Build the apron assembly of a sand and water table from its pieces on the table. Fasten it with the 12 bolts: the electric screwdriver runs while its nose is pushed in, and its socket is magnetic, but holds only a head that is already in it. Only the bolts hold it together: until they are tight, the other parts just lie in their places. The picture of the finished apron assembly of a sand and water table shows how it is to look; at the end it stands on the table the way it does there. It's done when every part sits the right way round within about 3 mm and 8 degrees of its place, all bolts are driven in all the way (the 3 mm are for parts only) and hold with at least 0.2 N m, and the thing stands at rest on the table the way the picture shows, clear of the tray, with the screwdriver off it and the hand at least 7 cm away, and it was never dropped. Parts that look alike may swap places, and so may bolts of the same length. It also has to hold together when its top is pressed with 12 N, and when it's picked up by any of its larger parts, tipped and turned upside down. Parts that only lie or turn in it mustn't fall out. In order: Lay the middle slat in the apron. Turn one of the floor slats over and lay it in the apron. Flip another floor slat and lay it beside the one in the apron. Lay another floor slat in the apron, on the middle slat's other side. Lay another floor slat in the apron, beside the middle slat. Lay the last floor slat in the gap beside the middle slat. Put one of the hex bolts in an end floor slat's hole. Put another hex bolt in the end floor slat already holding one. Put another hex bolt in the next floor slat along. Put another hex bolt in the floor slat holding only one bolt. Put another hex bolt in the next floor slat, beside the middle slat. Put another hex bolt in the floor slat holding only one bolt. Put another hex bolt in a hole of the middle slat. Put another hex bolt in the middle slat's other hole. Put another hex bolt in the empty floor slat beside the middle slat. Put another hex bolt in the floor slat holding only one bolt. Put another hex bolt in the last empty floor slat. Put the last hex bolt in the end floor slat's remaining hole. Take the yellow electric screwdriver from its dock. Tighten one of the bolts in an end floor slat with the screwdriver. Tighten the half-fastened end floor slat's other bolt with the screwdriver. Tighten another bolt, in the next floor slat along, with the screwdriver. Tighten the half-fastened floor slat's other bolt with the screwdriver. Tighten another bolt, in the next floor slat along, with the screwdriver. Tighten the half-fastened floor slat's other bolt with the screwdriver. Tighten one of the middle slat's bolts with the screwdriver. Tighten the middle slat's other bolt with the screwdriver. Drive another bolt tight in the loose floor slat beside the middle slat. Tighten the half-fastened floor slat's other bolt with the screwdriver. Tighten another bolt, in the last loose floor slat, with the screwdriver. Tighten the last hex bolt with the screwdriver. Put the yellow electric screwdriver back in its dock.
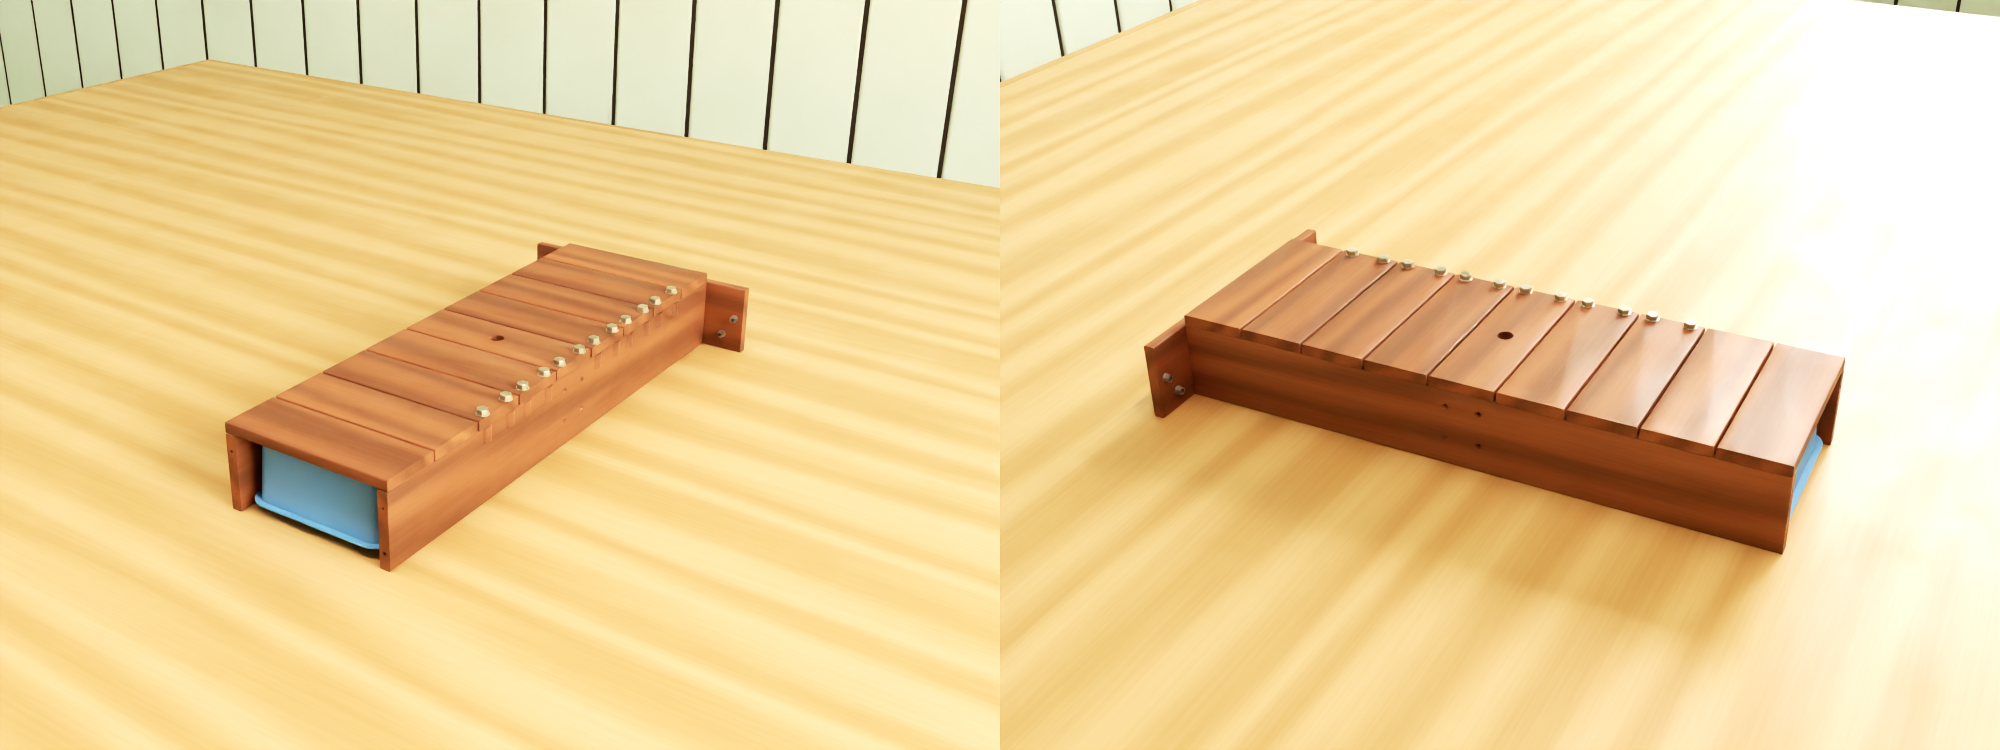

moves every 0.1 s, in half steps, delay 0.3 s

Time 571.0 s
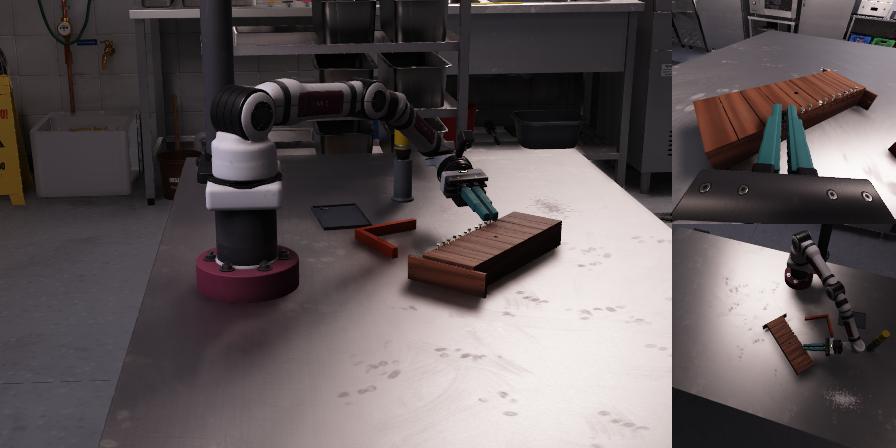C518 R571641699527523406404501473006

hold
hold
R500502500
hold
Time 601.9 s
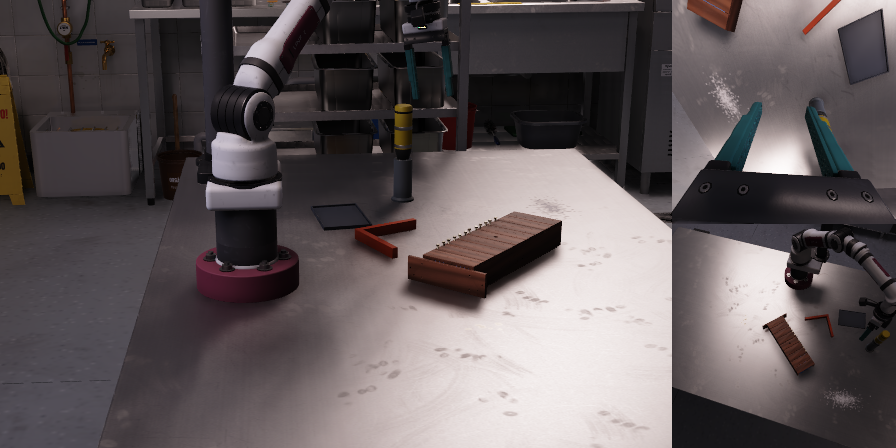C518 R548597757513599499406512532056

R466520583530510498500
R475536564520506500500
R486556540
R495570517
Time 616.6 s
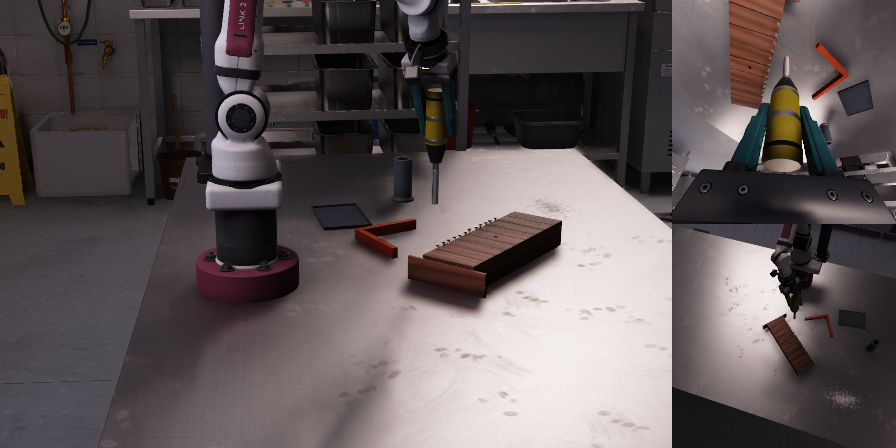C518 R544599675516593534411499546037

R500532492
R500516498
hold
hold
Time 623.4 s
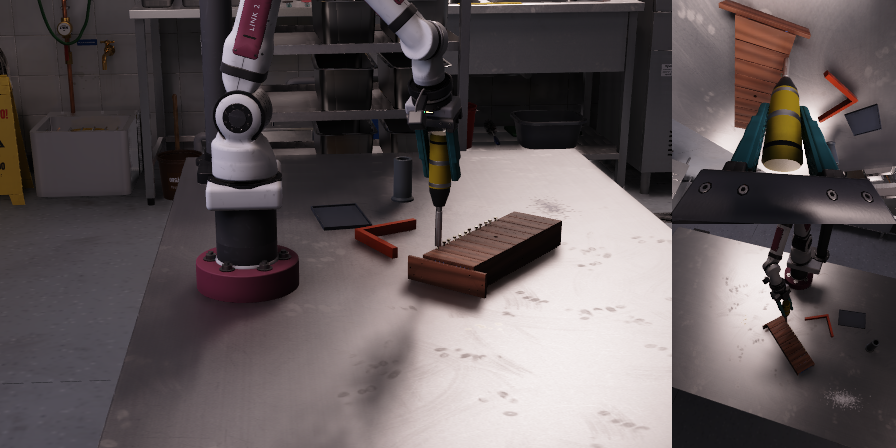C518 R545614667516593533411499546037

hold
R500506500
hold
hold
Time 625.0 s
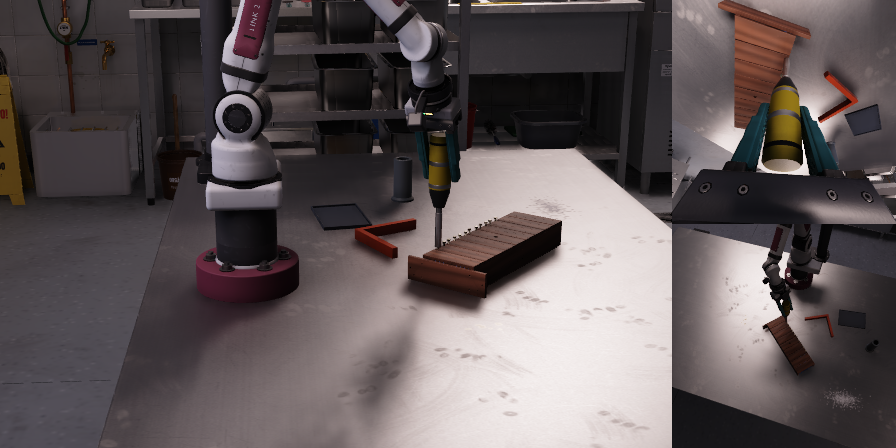C518 R545614667516593533411499546037

hold
hold
hold
R502506500
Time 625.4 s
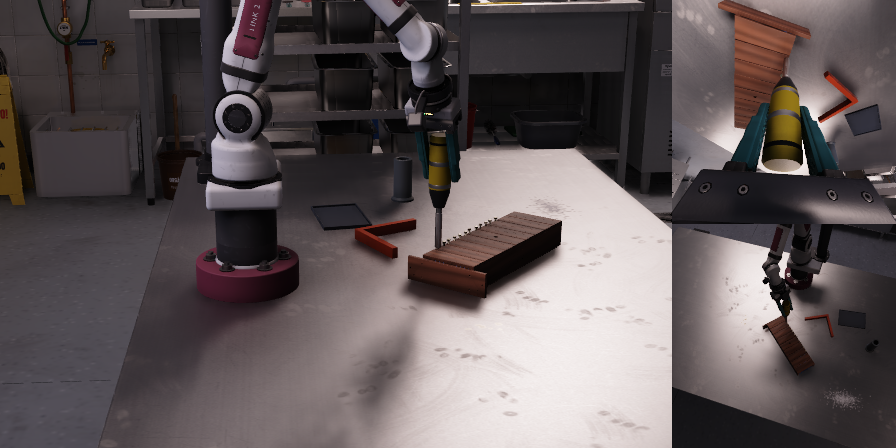C518 R545614667516593533411499546037

hold
hold
hold
R500504502
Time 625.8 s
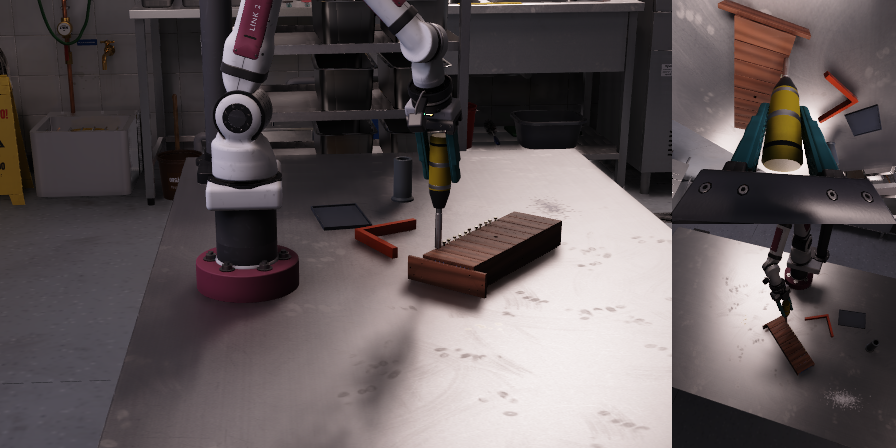C518 R545615667516593533411498546037

hold
R500506500
hold
hold
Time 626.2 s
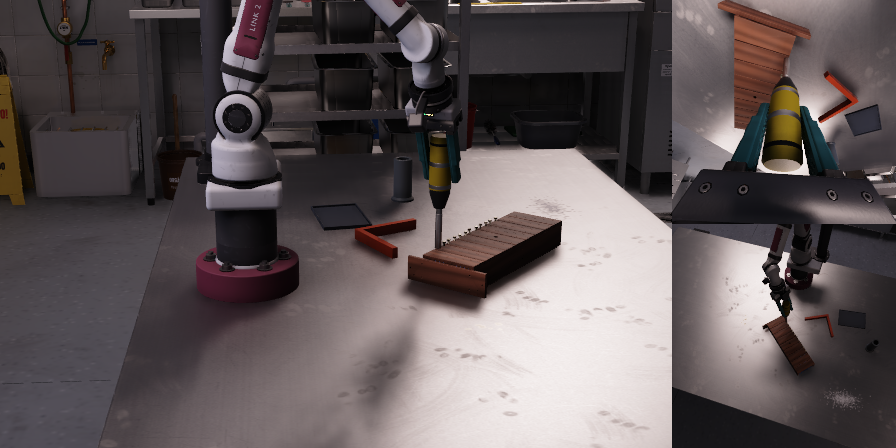C518 R545615667516593533411499546037

hold
hold
hold
hold
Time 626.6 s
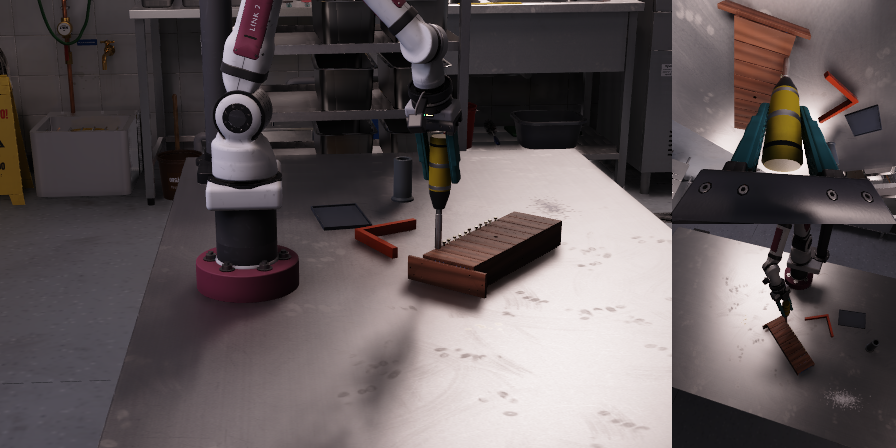C518 R545615667516593533411499546037

hold
hold
hold
hold
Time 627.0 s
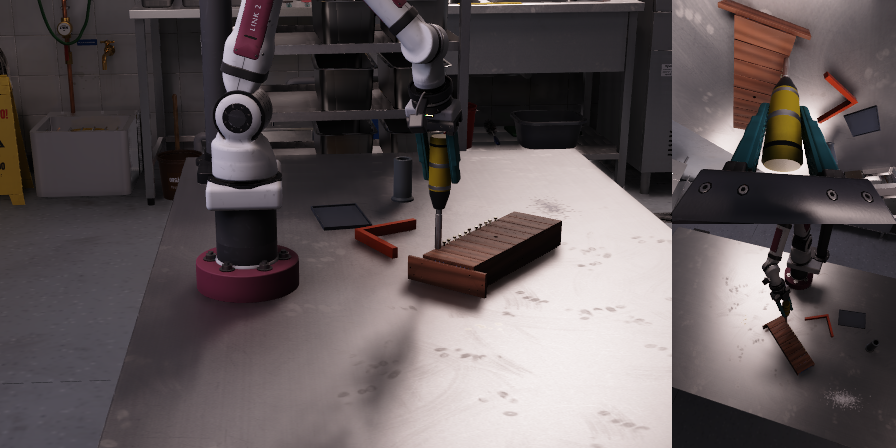C518 R545615667515593533411498546037

hold
hold
hold
hold
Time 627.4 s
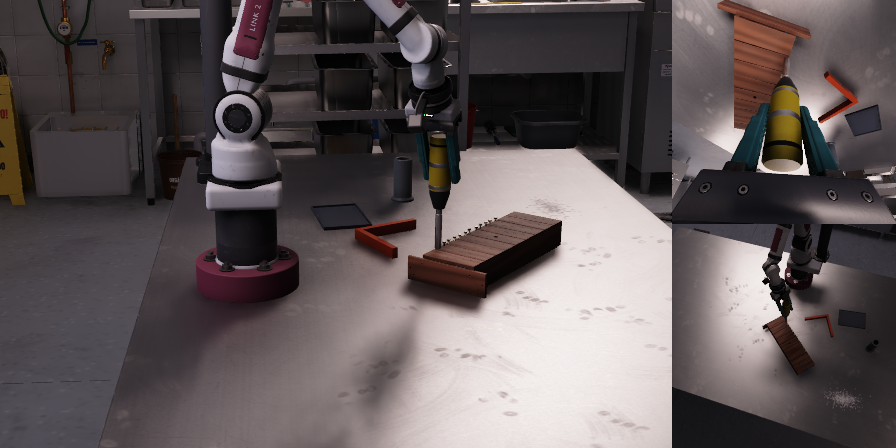C518 R545615667516593533411499546037

hold
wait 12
R502502502498500500500
R506500507495500503500
R511500514489500506500
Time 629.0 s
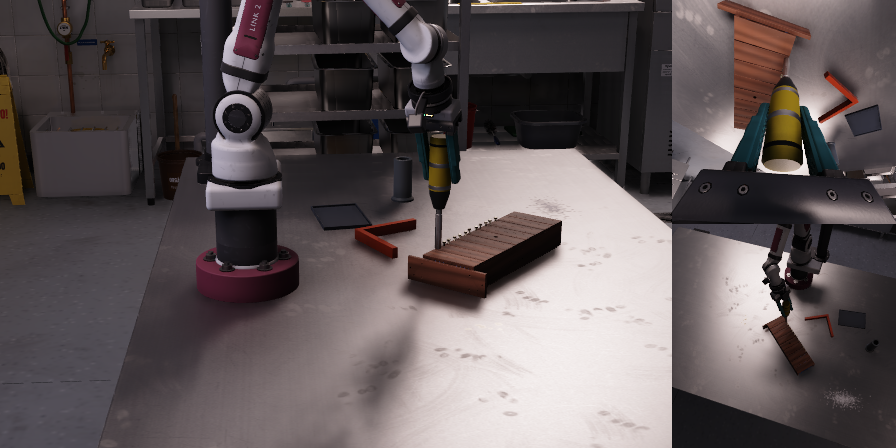C518 R545615667516593533411499546037

R517502521484500511500
R522508528481500516500
R523510532479500517500
R523510530480500514500
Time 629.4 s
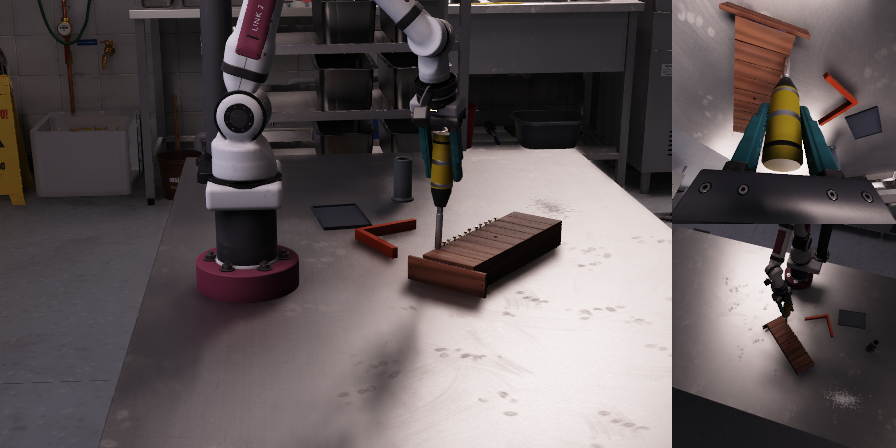C518 R546614669511596527411497546037

R520510527484500513500
R519510521490500510500
R513508516493500506500
R508504509496500501500
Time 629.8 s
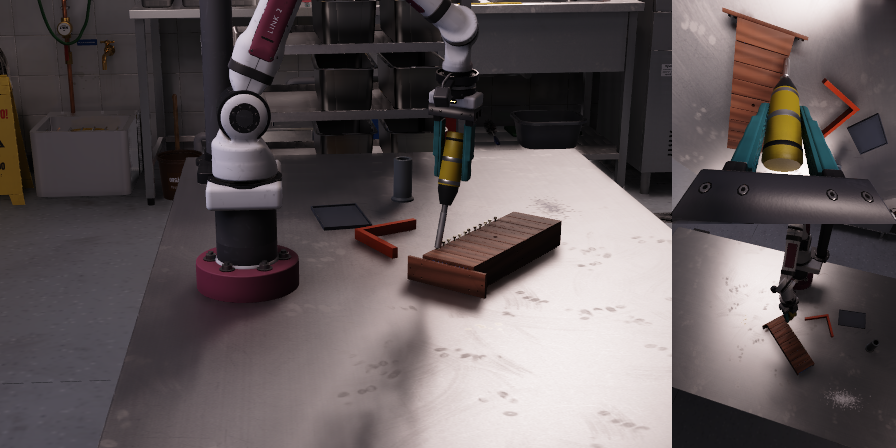C518 R550616674497600508412493547037

hold
R502498502504498497500
R502494502
R500488500505500495500
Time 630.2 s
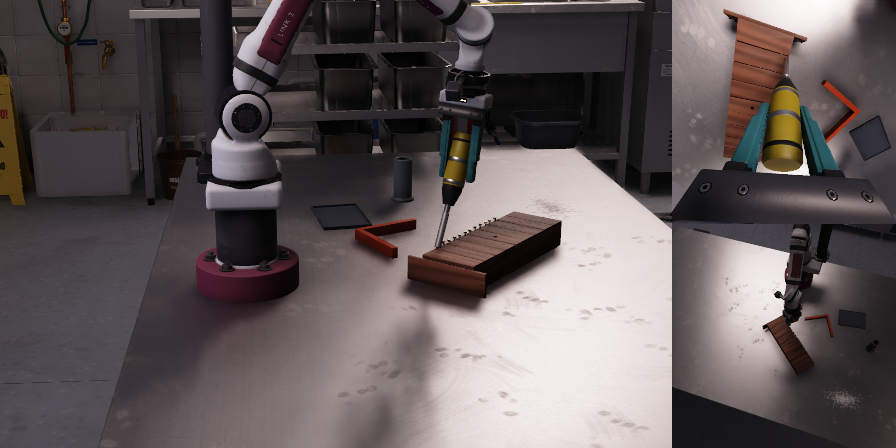C518 R552617676491600501413491548037

R497482496505500495500
R497476495510500490500
R494476493516500487500
R492478489521500483500
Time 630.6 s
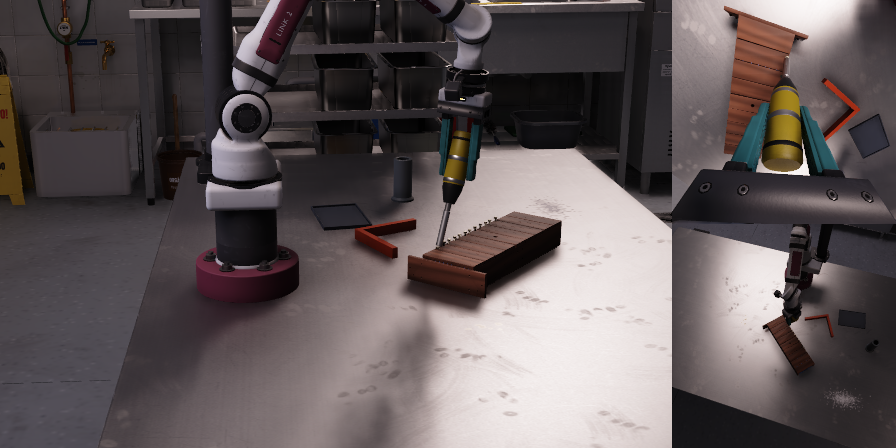C518 R552616676493600503412492547037

R489480484525500481500
R486486482525500481500
R486490482521500483500
R489494484516500487500
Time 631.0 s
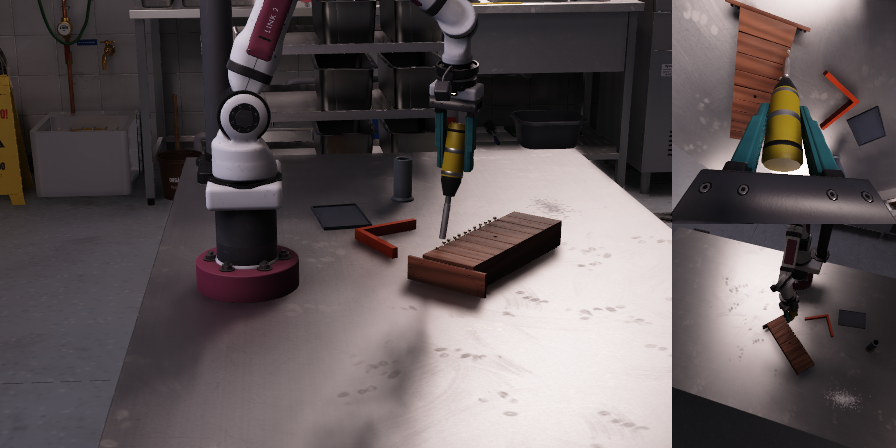C518 R551612675503599516412495546037

R491496488512500489500
R494498493
hold
R500498500500500500500
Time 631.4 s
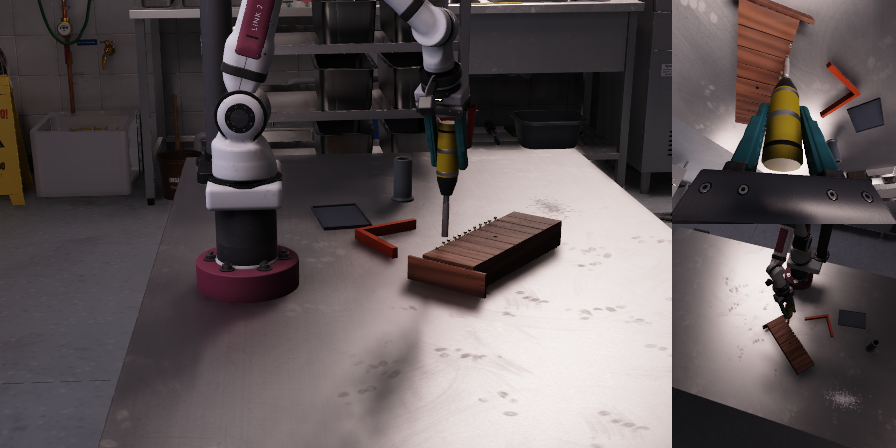C518 R548610672515594531411499546037

hold
hold
hold
hold
